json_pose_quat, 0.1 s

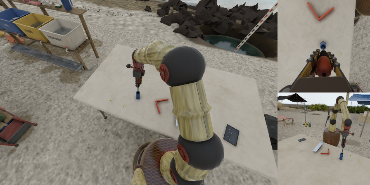R 565 294 235, -2 1 -100, -97 23 2, 31. Base. Camera 47 206 941, 52 8 -85, 16 -99 0
{"arm": {"position": [0.565, 0.294, 0.235], "rotation": [0.005, 0.621, -0.783, -0.012], "gripper": 0.031}, "base": [0.000, 0.000, 0.000]}

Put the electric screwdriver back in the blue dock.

{"arm": {"position": [0.564, 0.293, 0.230], "rotation": [0.003, 0.621, -0.783, -0.010], "gripper": 0.015}}
